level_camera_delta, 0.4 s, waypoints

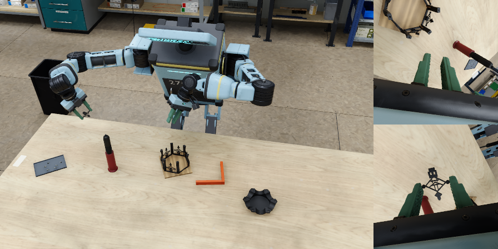R -523 1122 1468, 34 93 15, 66 -34 67, 47. L -101 1106 1377, -47 85 -23, -76 -52 -39, 20. Base. Camera 2098, -2 64 77, 100 3 0

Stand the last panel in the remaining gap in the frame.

R637489461487456466495 L500500500 B500500500
